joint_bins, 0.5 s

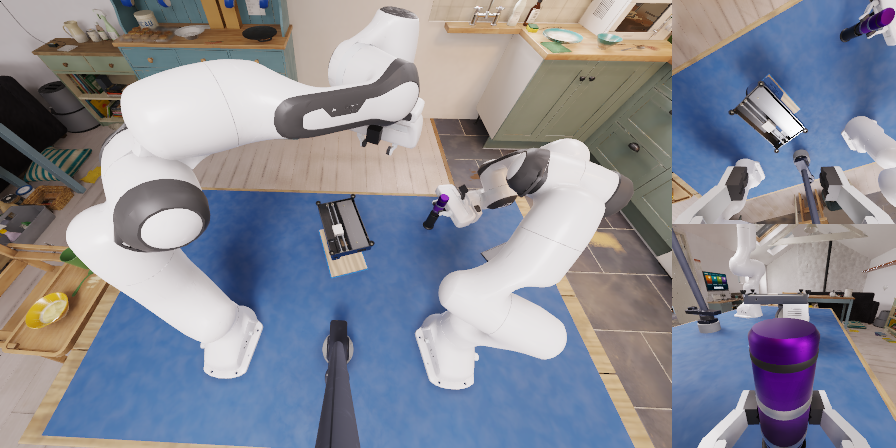R joints -29 43 3 108 51 108 -156, 517 -391 131, -26 96 0, 96 26 0, 37. L joints 28 6 23 89 -3 85 26, 450 -87 479, 0 0 -100, -41 -91 0, 62. Camera -89 3 901, 55 2 -83, 4 -100 0

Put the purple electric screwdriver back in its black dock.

128 128 128 128 128 128 128 197 128 128 128 128 128 128 128 196
